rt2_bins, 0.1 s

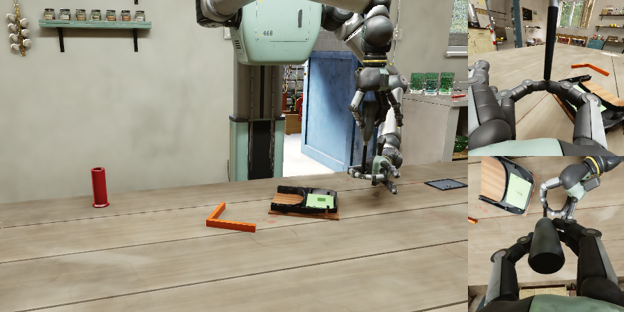R 559 84 1020, -1 1 -100, 1 100 1, 27, tips 0 -23 144, 23 18 146, 0 22 146, -23 78 145. L 552 83 861, 58 -82 0, -82 -58 0, 0, tips 0 8 128, 23 -91 138, 0 -5 130, -23 -91 138. Base. Camera 1482 -562 1211, -93 27 -26, 28 96 0

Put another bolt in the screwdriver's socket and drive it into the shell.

0 128 127 128 128 128 119 232 128 128 128 128 128 128 128 128 128 128 128 128 128 128 128 128 128 128 255 128 128 128 128 128 128 128 128 128 128 128 128 128 128 128
